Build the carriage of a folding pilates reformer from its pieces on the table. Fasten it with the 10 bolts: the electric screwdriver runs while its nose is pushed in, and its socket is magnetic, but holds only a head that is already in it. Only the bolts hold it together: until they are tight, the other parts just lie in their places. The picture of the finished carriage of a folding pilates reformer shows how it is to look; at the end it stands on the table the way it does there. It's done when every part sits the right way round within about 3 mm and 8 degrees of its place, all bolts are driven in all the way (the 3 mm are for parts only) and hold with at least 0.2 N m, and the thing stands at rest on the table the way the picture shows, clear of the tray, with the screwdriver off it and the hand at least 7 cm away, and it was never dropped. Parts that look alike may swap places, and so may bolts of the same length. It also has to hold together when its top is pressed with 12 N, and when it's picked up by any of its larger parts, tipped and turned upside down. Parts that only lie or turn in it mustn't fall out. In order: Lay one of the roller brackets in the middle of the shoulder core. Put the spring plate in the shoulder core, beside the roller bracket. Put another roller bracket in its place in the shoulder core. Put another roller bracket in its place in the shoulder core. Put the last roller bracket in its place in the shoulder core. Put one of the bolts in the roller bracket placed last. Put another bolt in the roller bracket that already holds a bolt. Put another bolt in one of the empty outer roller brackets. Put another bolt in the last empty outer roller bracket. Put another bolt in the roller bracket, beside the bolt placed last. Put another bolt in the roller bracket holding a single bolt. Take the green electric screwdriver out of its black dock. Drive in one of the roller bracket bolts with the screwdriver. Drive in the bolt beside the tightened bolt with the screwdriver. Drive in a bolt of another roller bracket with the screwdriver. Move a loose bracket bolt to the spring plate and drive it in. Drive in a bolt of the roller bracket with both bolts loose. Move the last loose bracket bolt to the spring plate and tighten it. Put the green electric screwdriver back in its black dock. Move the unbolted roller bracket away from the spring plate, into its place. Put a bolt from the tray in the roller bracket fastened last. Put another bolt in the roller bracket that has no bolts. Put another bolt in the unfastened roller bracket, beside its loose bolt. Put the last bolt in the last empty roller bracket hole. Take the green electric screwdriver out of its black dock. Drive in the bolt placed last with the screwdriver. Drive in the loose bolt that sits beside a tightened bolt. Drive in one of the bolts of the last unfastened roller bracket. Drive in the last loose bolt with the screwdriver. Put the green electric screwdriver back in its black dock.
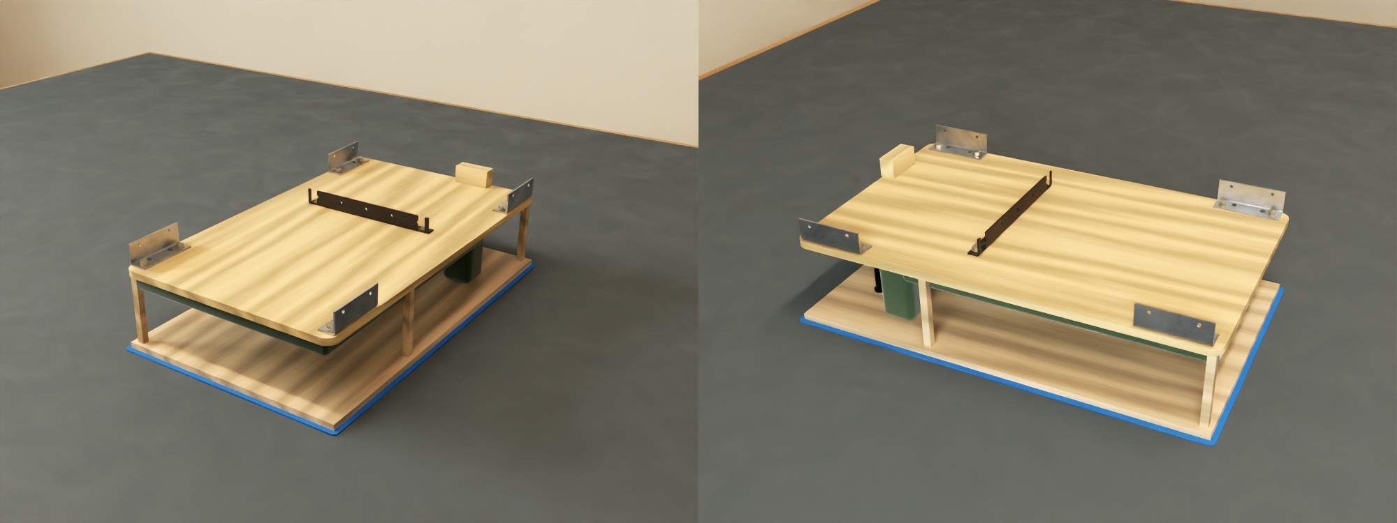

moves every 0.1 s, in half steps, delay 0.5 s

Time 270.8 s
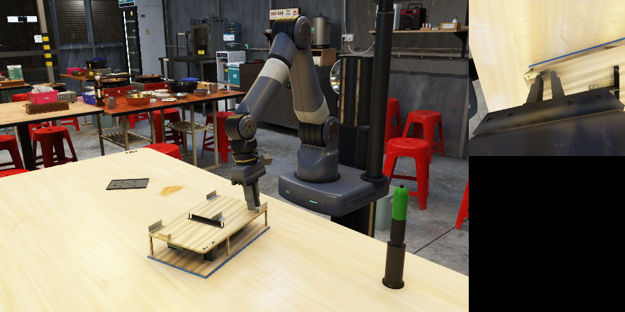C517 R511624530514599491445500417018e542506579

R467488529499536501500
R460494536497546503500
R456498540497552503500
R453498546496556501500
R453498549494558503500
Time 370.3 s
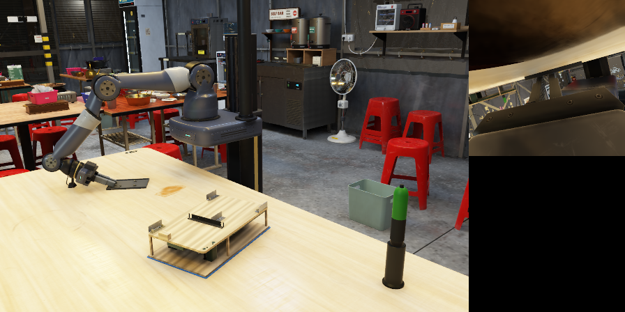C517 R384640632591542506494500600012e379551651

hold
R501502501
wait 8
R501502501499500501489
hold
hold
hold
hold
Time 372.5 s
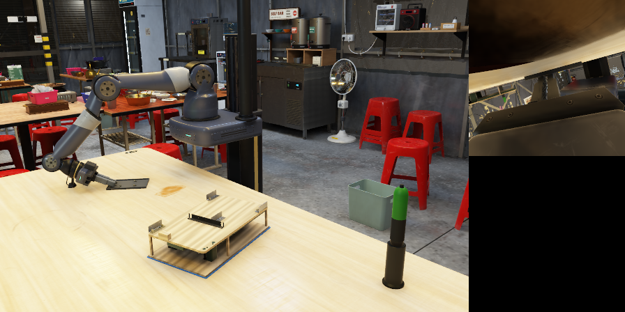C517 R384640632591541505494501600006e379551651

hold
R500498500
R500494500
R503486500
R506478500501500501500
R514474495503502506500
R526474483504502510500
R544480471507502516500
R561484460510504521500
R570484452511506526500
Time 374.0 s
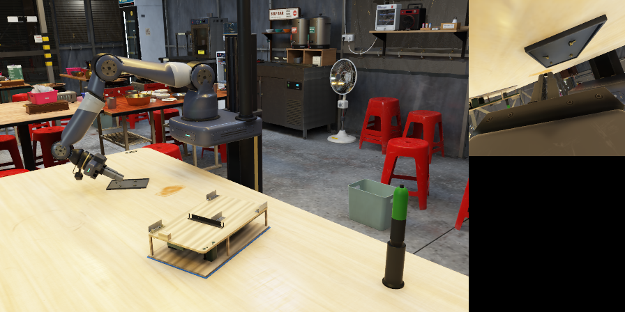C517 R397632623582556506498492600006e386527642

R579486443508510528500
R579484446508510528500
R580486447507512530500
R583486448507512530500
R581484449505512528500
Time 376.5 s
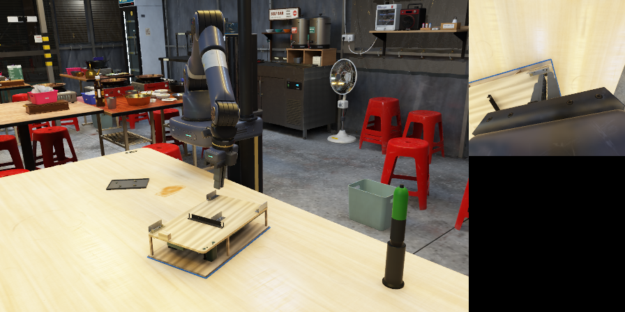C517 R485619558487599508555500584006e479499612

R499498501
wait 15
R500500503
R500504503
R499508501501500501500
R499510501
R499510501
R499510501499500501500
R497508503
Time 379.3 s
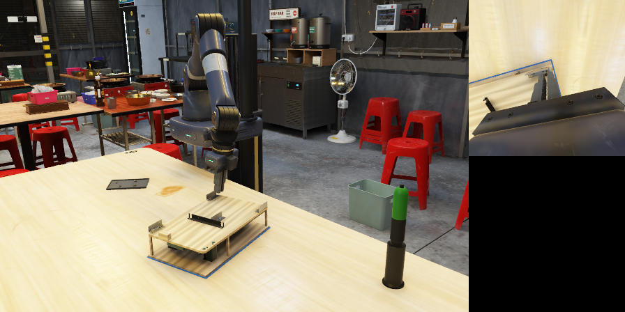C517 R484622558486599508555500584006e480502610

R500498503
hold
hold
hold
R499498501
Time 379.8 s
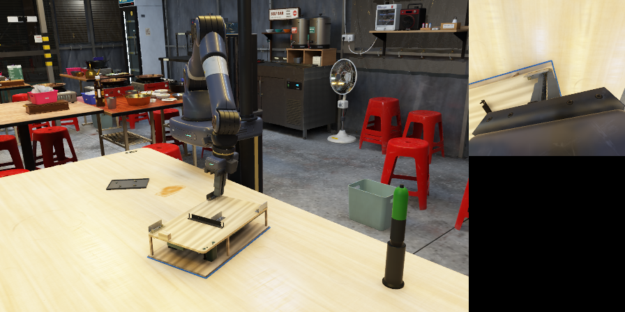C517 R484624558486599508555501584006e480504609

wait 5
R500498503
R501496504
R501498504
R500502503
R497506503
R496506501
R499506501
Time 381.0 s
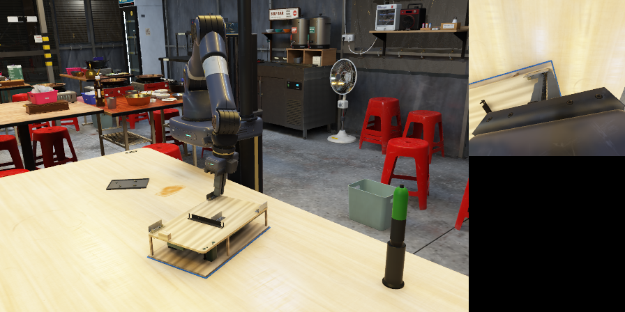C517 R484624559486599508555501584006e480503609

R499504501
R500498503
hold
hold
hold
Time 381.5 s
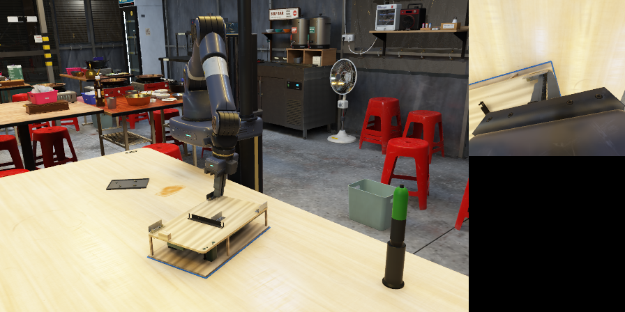C517 R484625559486599508555501584006e480504609

hold
hold
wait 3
R500500500
R500502500
R501502501
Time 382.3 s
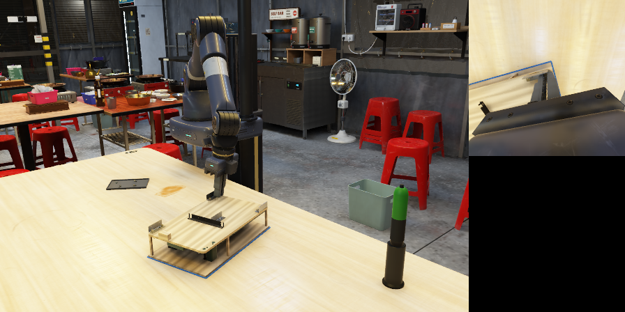C517 R484625559486599508555501584006e480504609

R501502501
hold
hold
hold
hold
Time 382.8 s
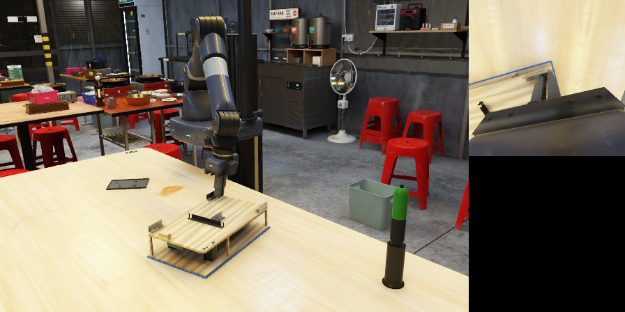C517 R484625559486599508555501584006e480504609

hold
hold
hold
R499502501
R497502503
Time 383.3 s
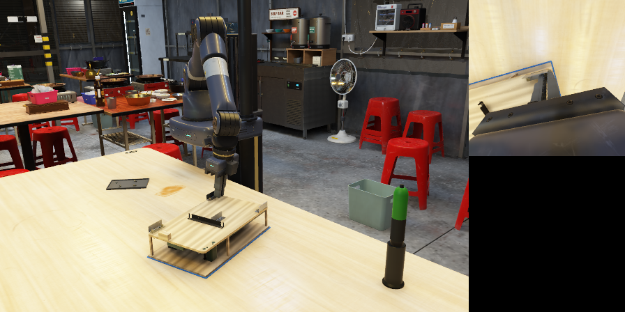C517 R484625559486599508555501584006e480504609

hold
hold
hold
hold
hold
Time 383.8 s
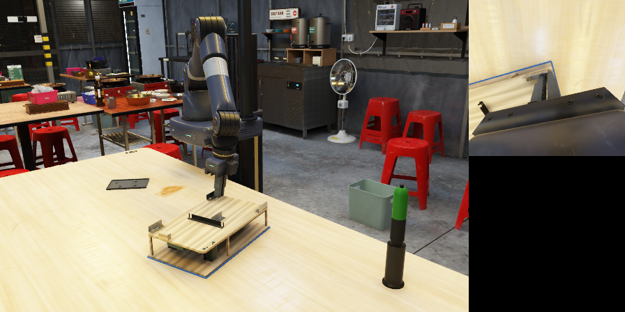C517 R484625559486599508555501584006e480504609

hold
hold
hold
hold
R500500503500500500514
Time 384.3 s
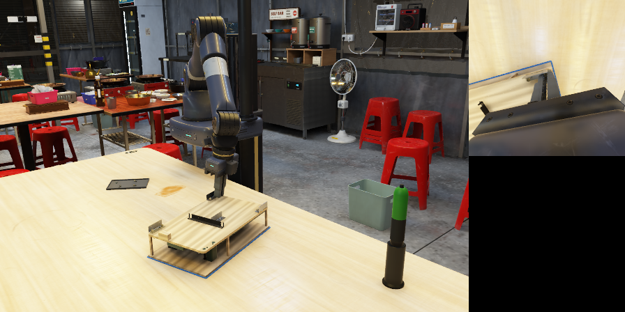C517 R484625559486599508555501584006e480504609

R500500503500500500505
hold
hold
R499498501500500500504
hold
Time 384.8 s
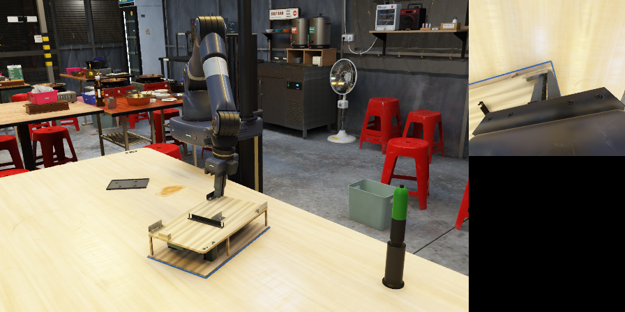C517 R484625559486599508555501584006e480504609

hold
R501498501
R504496501
R504492499
R504488499500500500505
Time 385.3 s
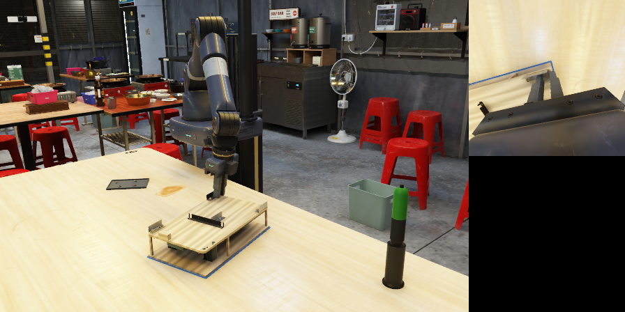C517 R484625559486599508555501584015e480504609

hold
hold
R499500501500500500497
hold
R499498501
hold
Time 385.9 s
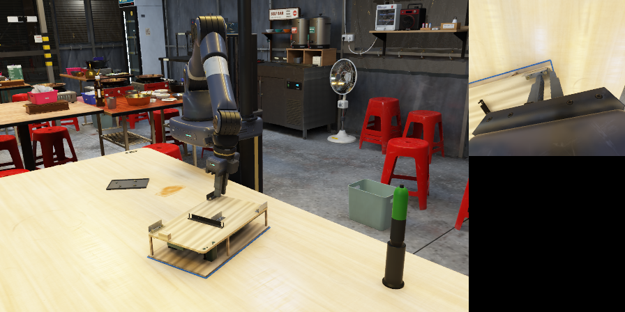C517 R485624558486599509555500584018e480504609

hold
hold
hold
hold
hold
hold
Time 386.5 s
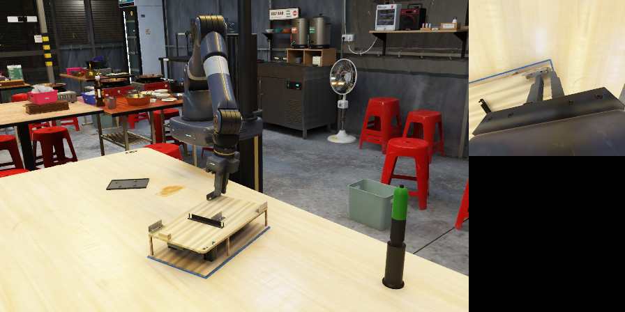C517 R485624558486599509555500584017e480504609

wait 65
R500496503
R500492503
R500488500
R500482500
R500472500
R499462501
R499446501
R497430503
R496418501
R499414501
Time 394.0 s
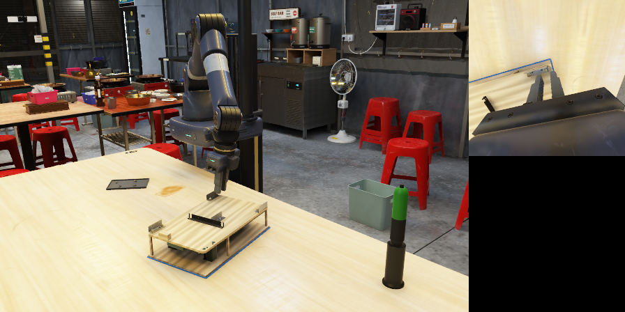C517 R486620558486599509555500584017e480501611

R500414503
R501422504
R500442503
R501462501
R500480503
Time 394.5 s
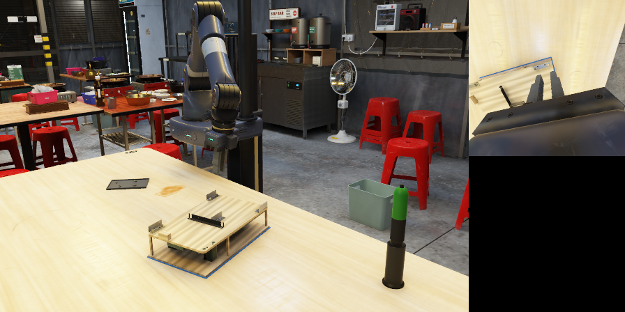C517 R485603558486599508555501584017e479493616

R500492503
R499498501
hold
hold
hold
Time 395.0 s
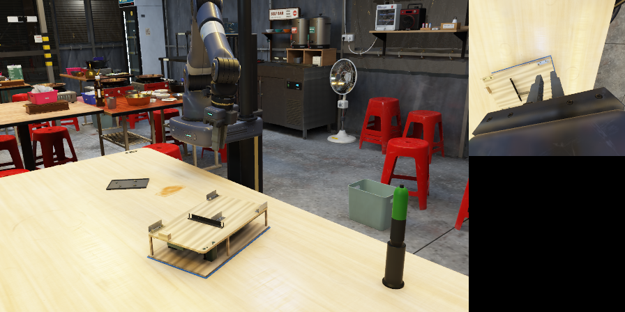C517 R485587558486599508555501584017e477484624

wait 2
B500502500
B500507500
B500514500
B500522500
B500528500
B499534500
B499539499
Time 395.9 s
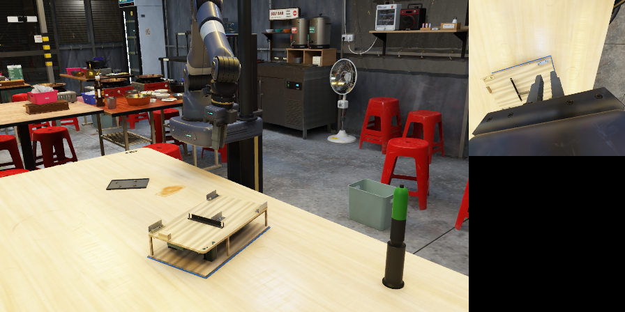C517 R485587558486599509555500584017e477484623

B499545499
B500550500
B499556500
B499559500
B499564499
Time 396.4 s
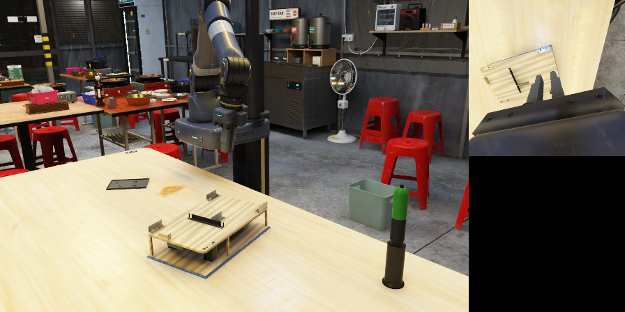C517 R495587547486599509555500584017e488484610

B499567499
B499568499
B499570500
B499570500
B499573499
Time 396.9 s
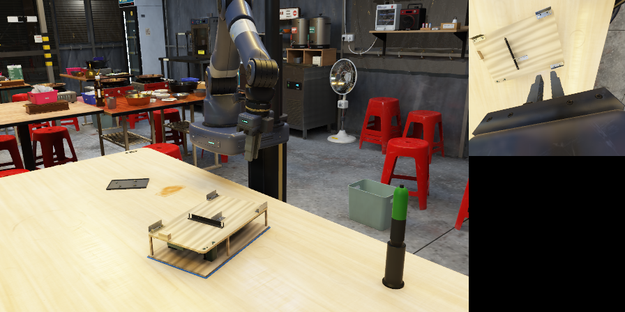C517 R513587523486599509555501584017e507484585

B500572499
B500570500
B499568500
B499567499
B499564499
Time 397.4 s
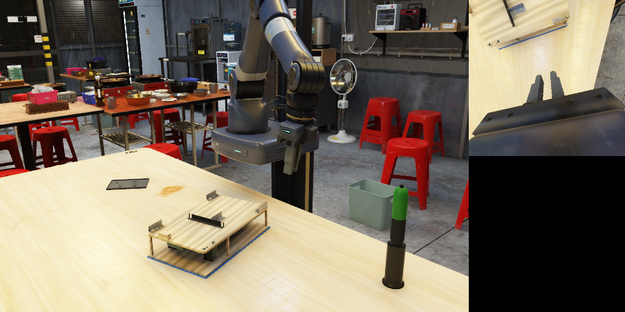C517 R536587493486599509555501583017e531484555

B499561500
B499557500
B499553500
B499548499
B500543499
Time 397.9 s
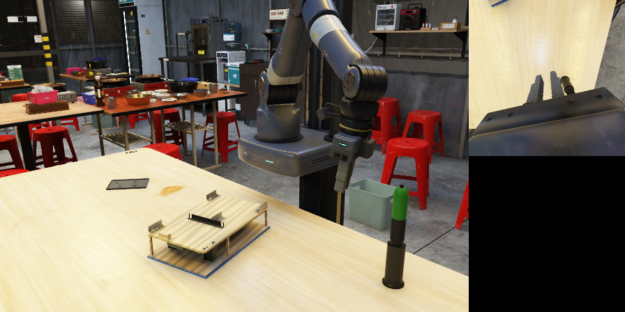C517 R560587463486599509555500583017e554484525

B500536500
B500530500
B499524500
B499518500
B500511500
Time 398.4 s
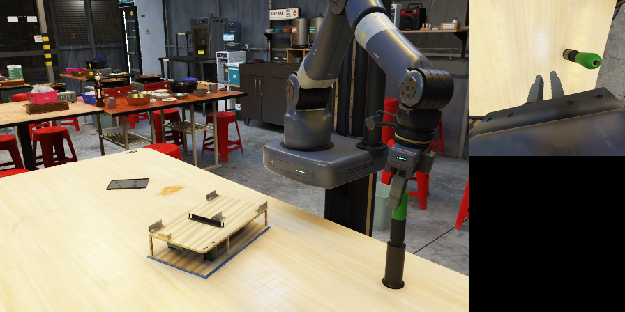C517 R578587440486599509556500583017e571484503

hold
hold
hold
hold
hold
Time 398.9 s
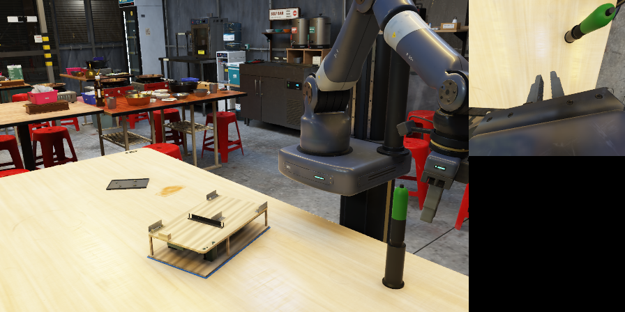C517 R586587429486599509556500583017e578484494

hold
hold
hold
hold
hold
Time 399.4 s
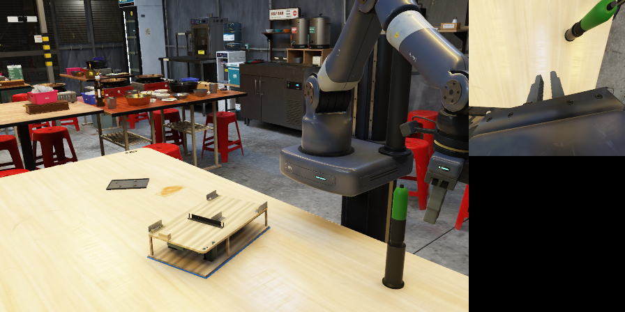C517 R586587428486599509556500583017e579484493

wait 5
R500492503
R500484503
R500472503
R499462504500500500504
R500454511499500499500
R502456523497500497513
R501466541496502496500
R499480557496502493514
R500492572494502491500
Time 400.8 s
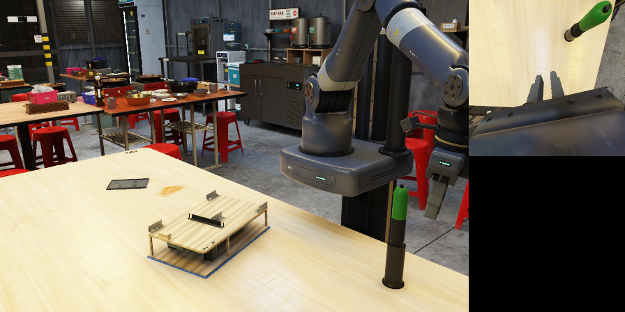C517 R587584428486599509556501583017e579483495

R502500582494502491517
R502500585494502491500
R500500581493502490510
R499504568494502491500
R499512551497502494500
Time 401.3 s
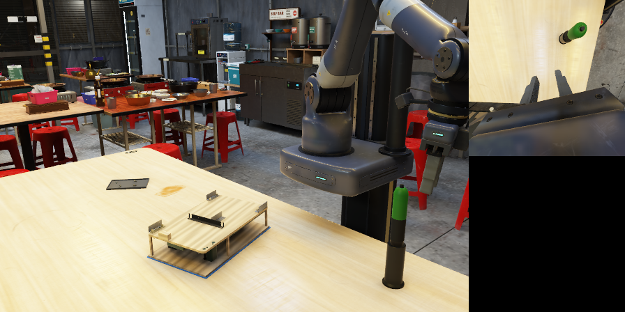C517 R587574439491599505556501583044e576471508

R500518531
R500520514499500499500
R500516506
R500510503501500499504
R500506500
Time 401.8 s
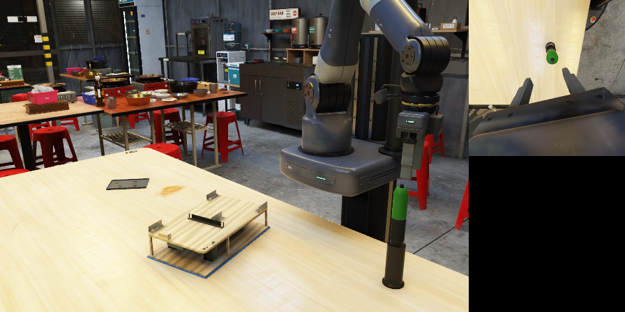C517 R587575459499600499558501581063e573463524

R499504499500500500497
hold
hold
hold
hold
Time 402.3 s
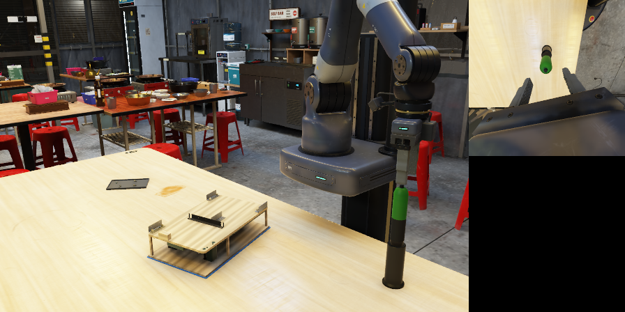C517 R588580462500600499558501581067e573463522

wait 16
R499500504
R497504506
R494510506500500500503
R493520507
R494530508499500499489
R496542507
R497548506500500500483
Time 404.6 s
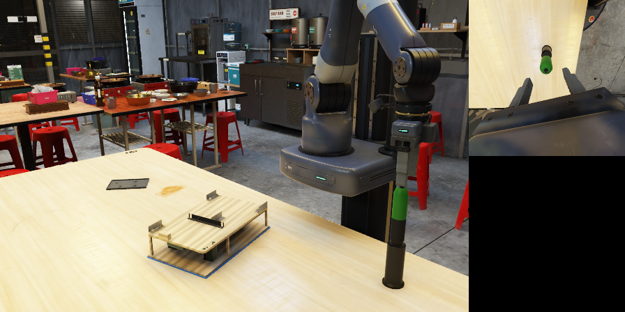C517 R588580462500600499558501581064e573464522

R499552504
R499550504500500500496
R499540504
R499530501
R497518500
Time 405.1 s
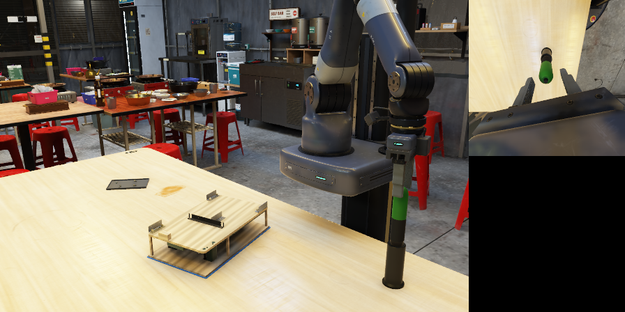C517 R586590463500600499558501581046e574466516

R497508500
R499502501
R499502501
hold
hold
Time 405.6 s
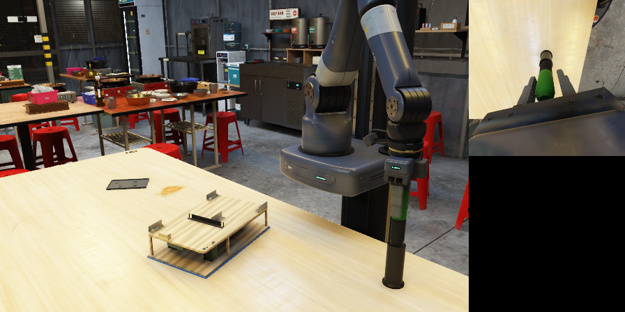C517 R586600464500600499558501581042e576470510

R501500501500500500460
R501500501500500500460
R499498501500500500462
hold
hold
